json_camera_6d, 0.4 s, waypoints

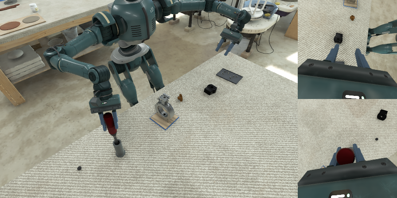R -152 109 724, 13 95 30, -98 17 -9, 35. L 431 -283 1084, -45 83 31, -62 -55 56, 51. Base. Camera 836, -5 -68 -73
{"right": {"position": [-0.152, 0.109, 0.724], "rotation": [0.133, 0.278, -0.951, -0.982, 0.166, -0.089], "gripper": 0.035}, "left": {"position": [0.431, -0.283, 1.084], "rotation": [-0.635, -0.058, -0.770, -0.624, -0.549, 0.556], "gripper": 0.051}, "base": [0.000, 0.000, 0.000]}

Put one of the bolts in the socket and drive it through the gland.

{"right": {"position": [-0.148, 0.081, 0.701], "rotation": [0.141, 0.278, -0.950, -0.981, 0.171, -0.096], "gripper": 0.000}, "left": {"position": [0.515, -0.273, 1.137], "rotation": [-0.763, 0.285, -0.580, -0.627, -0.546, 0.556], "gripper": 0.056}, "base": [0.000, 0.000, 0.000]}
